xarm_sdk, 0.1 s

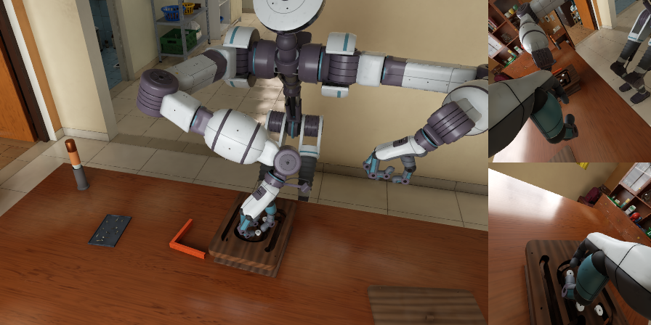R 669 25 97, 0 0 -100, 71 -71 0, 10, tips 24 36 133, 26 80 135, 9 54 92. L 544 379 273, 0 0 -100, 2 100 0, 16, tips 24 -33 133, 26 -84 135, 9 -55 93. Base. Camera 1539 244 971, -79 -23 -56, -27 96 -2
right.set_servo_cartesian([669.3, 24.6, 97.4, 180.0, 0.2, 45.1])
right.set_gripper_position(71)
right.move_thumb(23.9, 36.5, 133.5)
right.move_index(26.0, 79.6, 135.1)
right.move_middle(8.9, 54.1, 92.3)
left.set_servo_cartesian([544.3, 378.5, 272.6, -180.0, 0.2, 179.1])
left.set_gripper_position(115)
left.move_thumb(23.8, -32.7, 133.5)
left.move_index(25.6, -83.7, 135.4)
left.move_middle(8.8, -54.7, 92.6)
base.move(0.0, 0.0, 0.0)

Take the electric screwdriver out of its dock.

right.set_servo_cartesian([669.3, 24.6, 99.4, 180.0, 0.2, 45.1])
right.set_gripper_position(74)
right.move_thumb(24.1, 36.0, 133.5)
right.move_index(25.9, 79.7, 135.0)
right.move_middle(8.9, 54.1, 92.1)
left.set_servo_cartesian([544.3, 378.5, 272.6, -179.9, 0.1, 179.0])
left.set_gripper_position(116)
left.move_thumb(23.4, -32.9, 133.5)
left.move_index(25.6, -83.8, 135.3)
left.move_middle(8.8, -54.8, 92.7)
base.move(-0.1, 0.0, 0.0)
